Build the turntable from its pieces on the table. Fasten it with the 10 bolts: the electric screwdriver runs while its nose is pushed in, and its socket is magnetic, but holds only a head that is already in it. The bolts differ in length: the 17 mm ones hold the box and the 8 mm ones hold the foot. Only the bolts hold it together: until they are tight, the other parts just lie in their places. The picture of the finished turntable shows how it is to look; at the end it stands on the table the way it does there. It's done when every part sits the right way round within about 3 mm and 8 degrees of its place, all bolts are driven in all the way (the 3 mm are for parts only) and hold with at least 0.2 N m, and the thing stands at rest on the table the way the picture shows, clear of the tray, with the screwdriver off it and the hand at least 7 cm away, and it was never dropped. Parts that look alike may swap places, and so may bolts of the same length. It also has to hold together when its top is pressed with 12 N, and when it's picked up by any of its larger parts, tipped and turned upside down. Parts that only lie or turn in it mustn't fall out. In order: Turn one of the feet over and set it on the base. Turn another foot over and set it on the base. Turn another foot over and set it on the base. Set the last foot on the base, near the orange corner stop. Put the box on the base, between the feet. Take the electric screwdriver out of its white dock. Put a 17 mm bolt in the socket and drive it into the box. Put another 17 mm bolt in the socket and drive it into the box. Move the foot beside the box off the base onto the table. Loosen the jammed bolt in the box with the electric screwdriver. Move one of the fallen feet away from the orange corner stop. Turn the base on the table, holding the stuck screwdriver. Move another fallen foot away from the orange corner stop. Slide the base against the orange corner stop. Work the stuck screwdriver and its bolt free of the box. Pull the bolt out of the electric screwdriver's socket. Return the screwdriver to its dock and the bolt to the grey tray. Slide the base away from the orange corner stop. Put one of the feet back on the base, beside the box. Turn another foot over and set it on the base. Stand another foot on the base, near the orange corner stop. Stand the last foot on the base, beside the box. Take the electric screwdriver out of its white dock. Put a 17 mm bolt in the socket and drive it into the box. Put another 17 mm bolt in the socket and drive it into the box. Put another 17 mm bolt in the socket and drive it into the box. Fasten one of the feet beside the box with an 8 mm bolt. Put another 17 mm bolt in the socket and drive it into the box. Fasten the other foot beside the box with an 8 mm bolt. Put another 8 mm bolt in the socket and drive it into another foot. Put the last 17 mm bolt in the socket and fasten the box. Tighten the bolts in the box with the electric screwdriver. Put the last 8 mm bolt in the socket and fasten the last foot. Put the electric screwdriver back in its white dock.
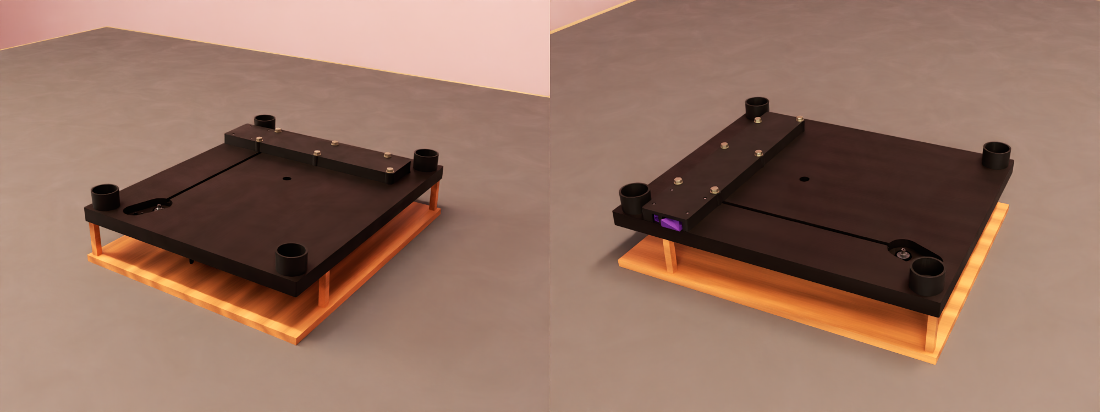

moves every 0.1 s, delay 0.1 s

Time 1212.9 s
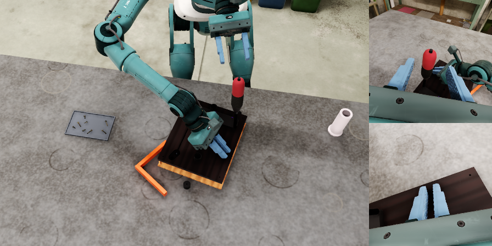C557 R534753385560570462449497414011e446702454 L537693423512541409401512492058e603661467

hold
hold
hold
hold
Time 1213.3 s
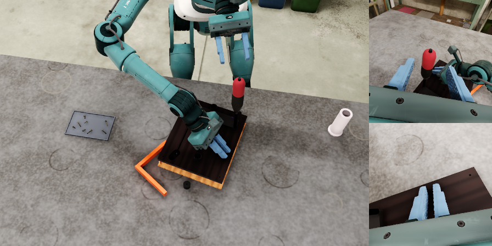C557 R534753385560570462449497414011e446702454 L537693423512541409401512492058e603661467

hold
hold
hold
hold
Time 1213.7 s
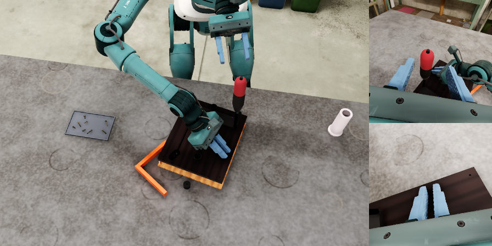C557 R534753385560570462449497414011e446702454 L537693423512541409401512492058e603661467

hold
hold
hold
hold
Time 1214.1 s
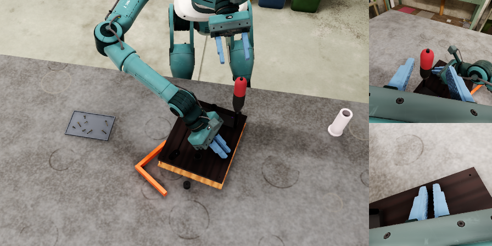C557 R534753385560570462449497414011e446702454 L537693423512541409401512492058e603661467

hold
hold
hold
hold
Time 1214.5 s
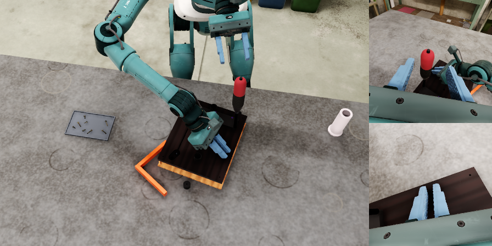C557 R534753385560570462449497414011e446702454 L537693423512541409401512492058e603661467

hold
hold
hold
hold
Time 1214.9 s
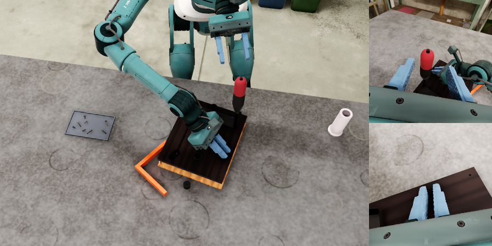C557 R534753385560570462449497414011e446702454 L537693423512541409401512492058e603661467

hold
hold
hold
hold
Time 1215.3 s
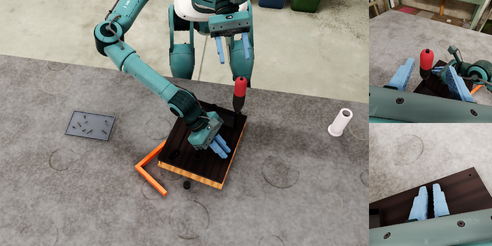C557 R534753385560570462449497414011e446702454 L537693423512541409401512492058e603661467

hold
hold
hold
hold
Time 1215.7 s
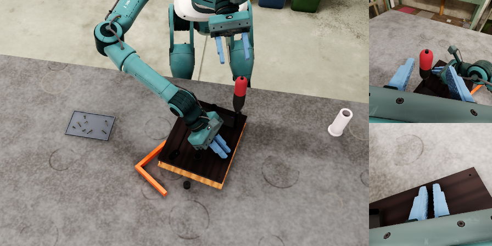C557 R534753385560570462449497414011e446702454 L537693423512541409401512492058e603661467

hold
hold
hold
hold
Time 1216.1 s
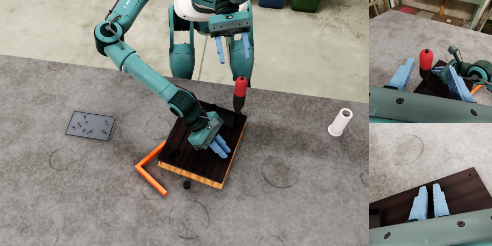C557 R534753385560570462449497414011e446702454 L537693423512541409401512492058e603661467

hold
hold
hold
hold
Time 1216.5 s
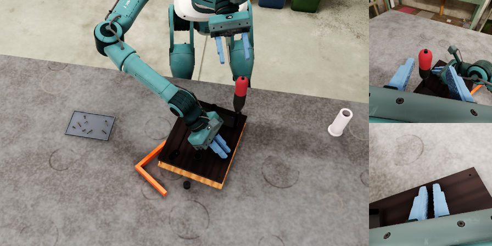C557 R534753385560570462449497414011e446702454 L537693423512541409401512492058e603661467

hold
hold
hold
hold
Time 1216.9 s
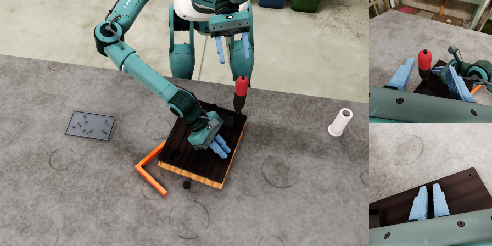C557 R534753385560570462449497414011e446702454 L537693423512541409401512492058e603661467

hold
hold
hold
hold
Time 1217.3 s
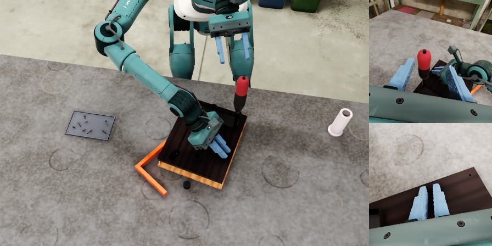C557 R534753385560570462449497414011e446702454 L537693423512541409401512492058e603661467

hold
hold
hold
hold
